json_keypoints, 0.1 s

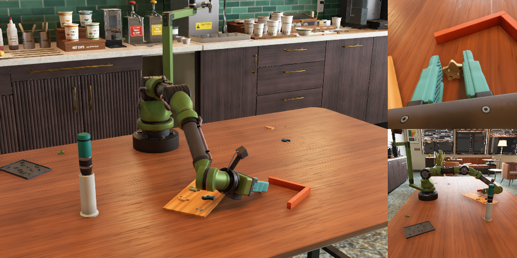R 437 -299 28, 47 81 -35, 86 -50 0, 29. Camera 664 -1599 605, -29 91 -30, 95 31 0
{"arm": {"points": [380.8, -396.1, 70.1, 415.9, -286.6, 27.8, 458.5, -311.4, 27.5]}}

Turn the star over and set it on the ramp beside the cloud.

{"arm": {"points": [377.9, -401.6, 69.1, 413.8, -292.7, 26.7, 454.6, -316.5, 26.5]}}
